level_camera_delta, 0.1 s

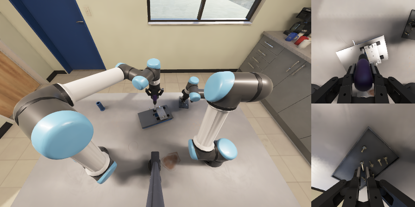R 287 827 661, -6 100 8, -86 -1 -50, 10. L -7 611 527, 1 100 1, 100 -1 1, 34. Camera 1616, 0 80 60, 100 0 0

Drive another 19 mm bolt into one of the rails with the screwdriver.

R500501500500500500501 L500500500500500500491
